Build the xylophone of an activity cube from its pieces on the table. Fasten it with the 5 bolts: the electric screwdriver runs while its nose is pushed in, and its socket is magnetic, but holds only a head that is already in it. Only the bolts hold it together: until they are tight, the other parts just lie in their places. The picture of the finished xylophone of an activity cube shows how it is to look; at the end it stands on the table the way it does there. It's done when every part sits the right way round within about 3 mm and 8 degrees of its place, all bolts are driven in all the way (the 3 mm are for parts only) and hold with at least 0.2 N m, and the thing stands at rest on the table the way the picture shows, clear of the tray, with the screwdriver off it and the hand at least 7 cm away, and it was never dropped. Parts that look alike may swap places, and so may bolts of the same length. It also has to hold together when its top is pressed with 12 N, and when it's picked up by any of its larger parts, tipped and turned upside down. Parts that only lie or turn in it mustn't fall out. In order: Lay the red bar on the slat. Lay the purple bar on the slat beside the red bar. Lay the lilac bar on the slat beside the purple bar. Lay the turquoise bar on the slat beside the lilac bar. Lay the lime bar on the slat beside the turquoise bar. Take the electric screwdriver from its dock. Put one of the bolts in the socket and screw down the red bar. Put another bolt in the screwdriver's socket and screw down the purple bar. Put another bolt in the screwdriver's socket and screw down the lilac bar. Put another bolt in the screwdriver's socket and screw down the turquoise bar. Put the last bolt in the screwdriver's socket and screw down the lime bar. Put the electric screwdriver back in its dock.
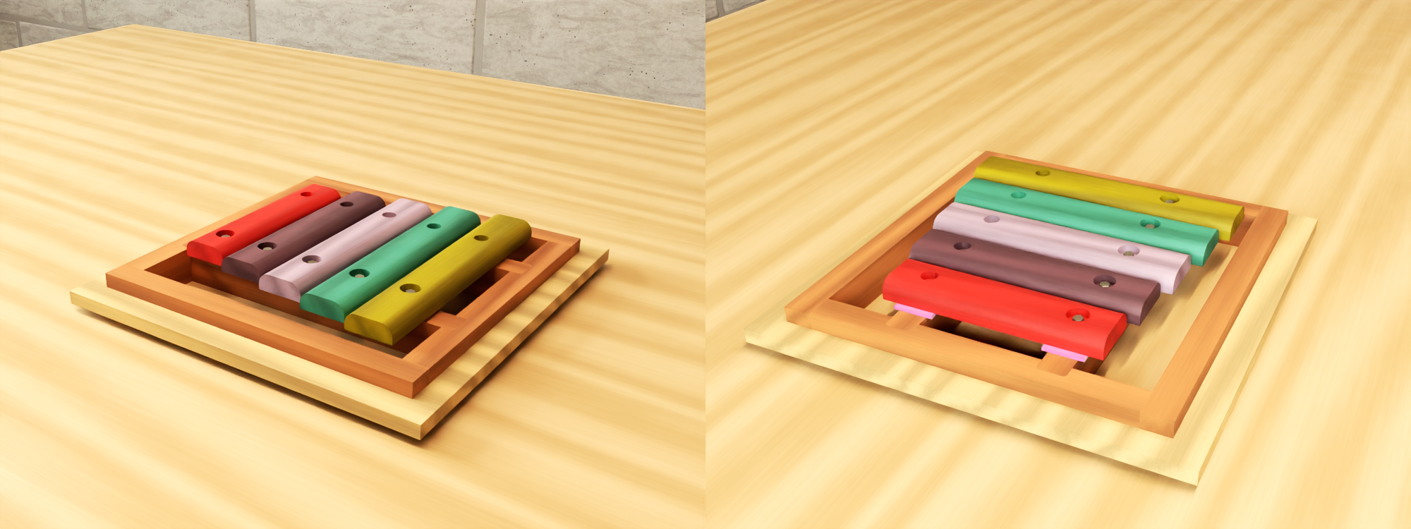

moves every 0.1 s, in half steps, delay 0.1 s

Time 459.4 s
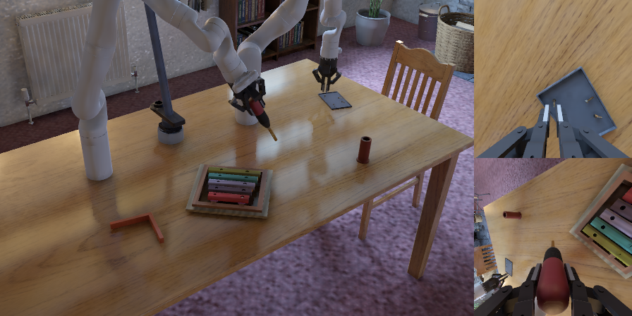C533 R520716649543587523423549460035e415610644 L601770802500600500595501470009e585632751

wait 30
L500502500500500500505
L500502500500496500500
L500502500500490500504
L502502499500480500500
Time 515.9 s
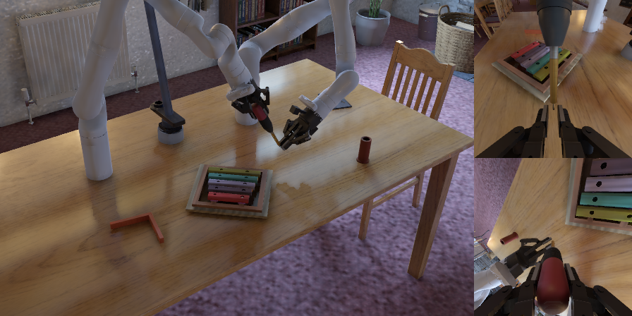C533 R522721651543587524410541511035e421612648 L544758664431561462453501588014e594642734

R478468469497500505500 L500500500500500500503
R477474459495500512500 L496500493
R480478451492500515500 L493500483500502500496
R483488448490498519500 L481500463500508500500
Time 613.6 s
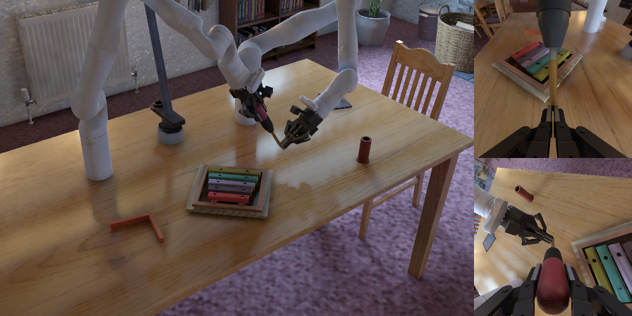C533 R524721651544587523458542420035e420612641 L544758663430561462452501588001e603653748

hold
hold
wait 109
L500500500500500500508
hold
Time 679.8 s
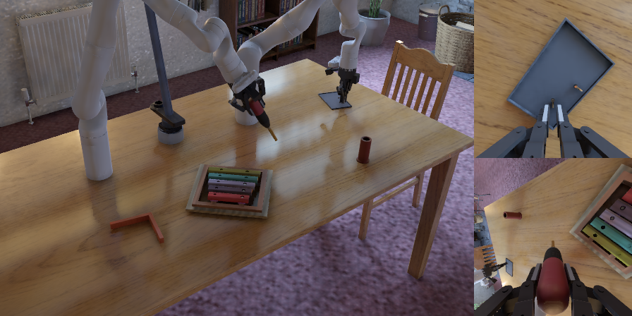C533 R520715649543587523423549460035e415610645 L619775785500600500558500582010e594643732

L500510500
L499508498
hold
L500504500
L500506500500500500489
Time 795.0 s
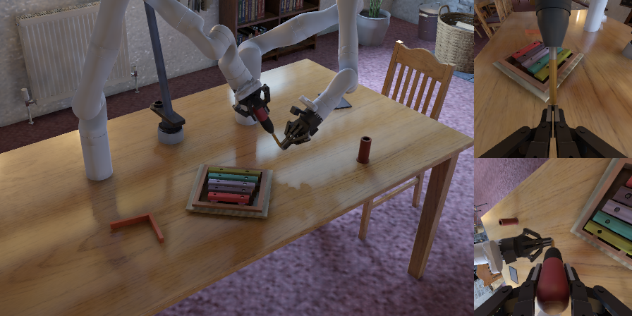C533 R523722650543587523417548472035e421612645 L545758663431561461452502588002e605657751

hold
L500500500500500500500
L500502500
R499496498
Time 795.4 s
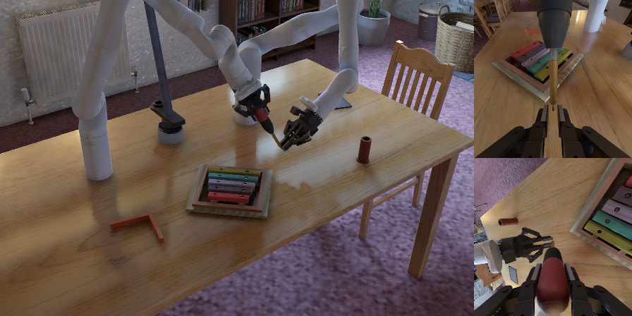C533 R523722650543587523417548472035e421612645 L544758663431561462452501588014e605657751

R493486495
R486474493
R482464489497500505500
R478466484493500514500 L499498498500500500503
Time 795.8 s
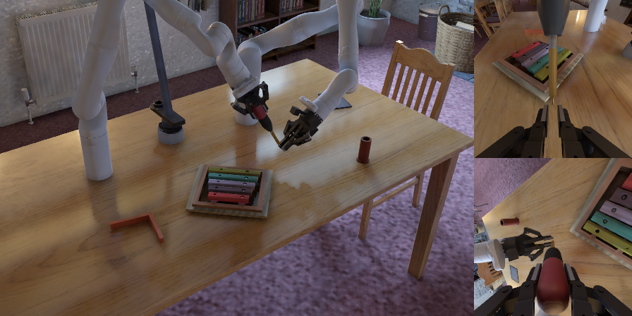C533 R521718649542588522416547472035e418611646 L544758663431561462452501588014e605657751

R478472482490500519500 L496498490500502500500
R479484479487500522500 L490498477500506500492
R480498477487500525500 L480498456502514499500
R482502479487500525500 L470500441500522497491
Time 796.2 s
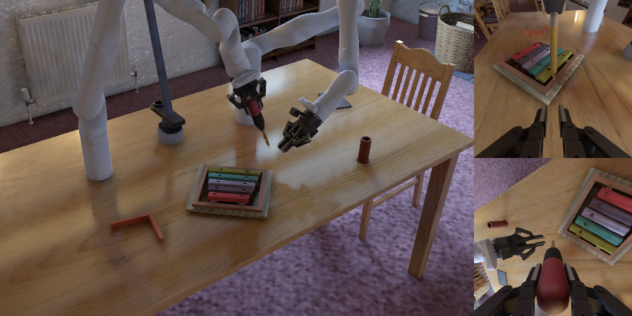C533 R517714645529594516411533469035e419611648 L543758660430561464455501589017e606658748

R484508479486500526500 L462504424500530497500
R485512483486500526500 L459510414502536499500
R487520482487500525500 L456516411500538500500
R491526487490500522500 L460524418500534500500
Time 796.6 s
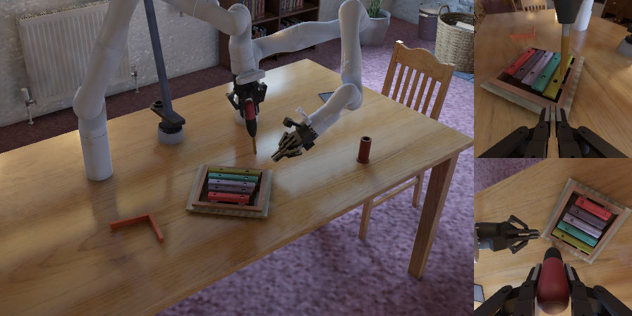C533 R513717640509599505406510467035e429615651 L534760641423562483480502598006e604665717

R496530493492500518500 L466532437500530500500
R502528496492500512500 L470534454501524502500
R503524500 L482534476501514502500
R501520502 L488528489498508501500
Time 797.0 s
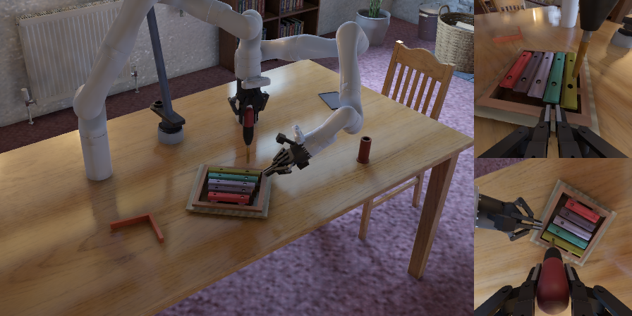C533 R512723639500600499406500467035e437620653 L528766630421561498498500600006e600676697

R500514500500500500500 L495522497
R502510499 L496518501
L498512501
L500508500
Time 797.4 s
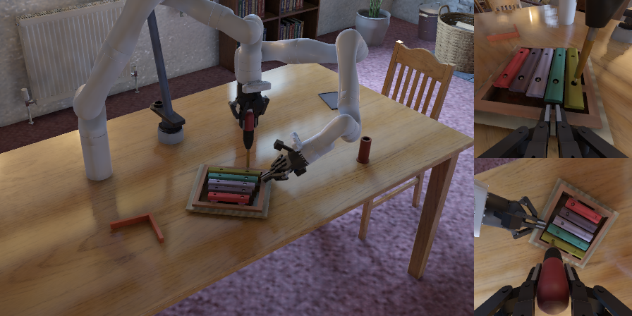C533 R513726639500600499406500467035e438620653 L527770630421561499499501600006e600679696

hold
hold
L500506500
hold
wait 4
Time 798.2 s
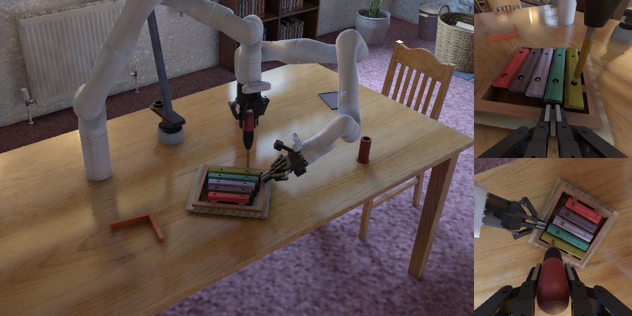C533 R513725639500600499406500467035e438620653 L527770630421561499499502600006e600679696

hold
hold
hold
hold
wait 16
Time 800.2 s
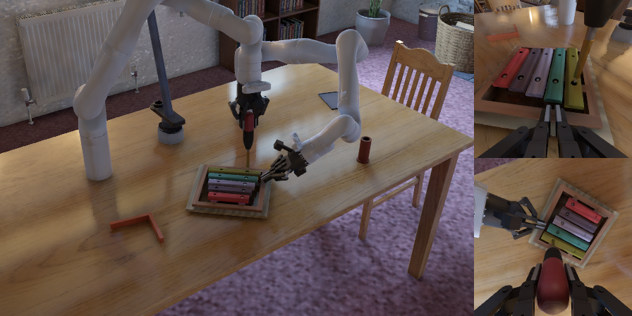C533 R513725639500600499406500467035e438620653 L527770630421561499499502600006e600679696

hold
hold
hold
hold
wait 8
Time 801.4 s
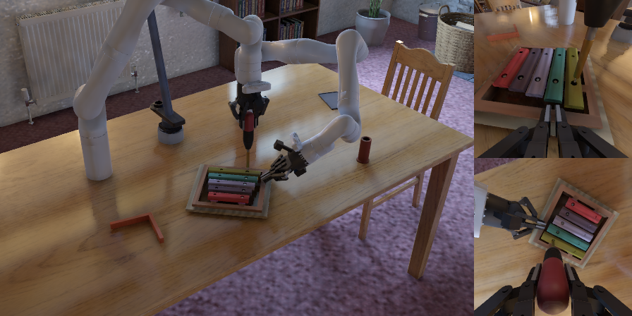C533 R513725639500600499406500467035e438620653 L527770630421561499499502600006e600679696

hold
hold
hold
hold
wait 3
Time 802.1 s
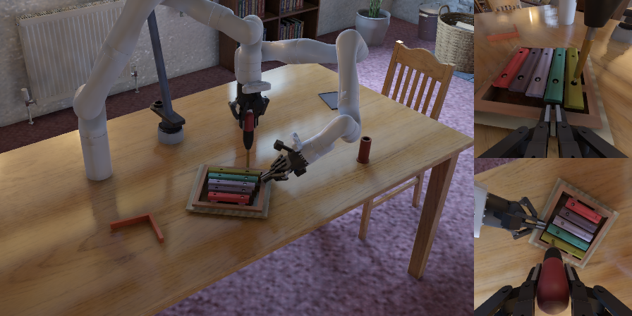C533 R513725639500600499406500467035e438620653 L527770630421561499499502600006e600679696

hold
hold
hold
hold
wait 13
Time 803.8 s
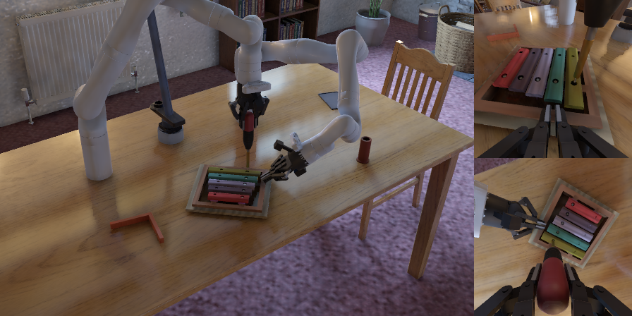C533 R513725639500600499406500467035e438620653 L527770630421561499499502600006e600679696

hold
hold
hold
hold
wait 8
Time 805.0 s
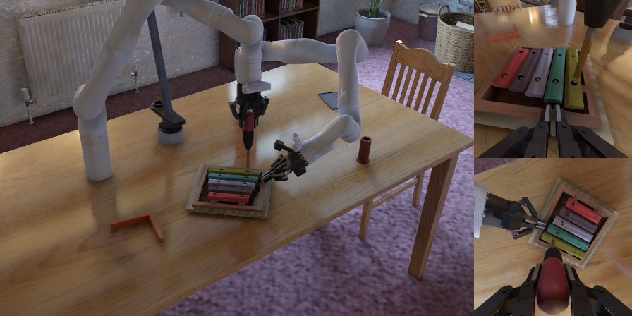C533 R513725639500600499406500467035e438620653 L527770630421561499499502600006e600679696

hold
hold
hold
hold
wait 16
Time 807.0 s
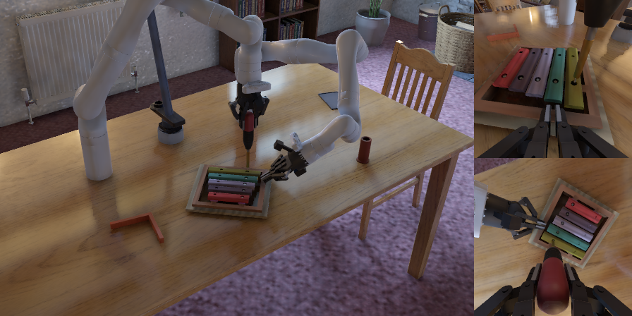C533 R513725639500600499406500467035e438620653 L527770630421561499499502600006e600679696

hold
hold
hold
hold
